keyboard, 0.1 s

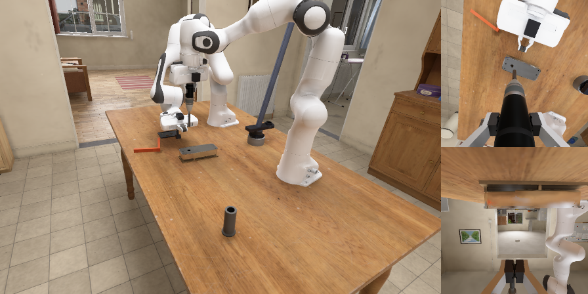R -156 513 1191, 49 22 -84, 86 -1 50, 3. L -122 286 1121, 0 100 -1, 67 1 74, 37. Camera 630, 3 45 89, 100 -6 0

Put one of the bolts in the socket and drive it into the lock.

R> x2 L> a6 f5 w14 e1 x10
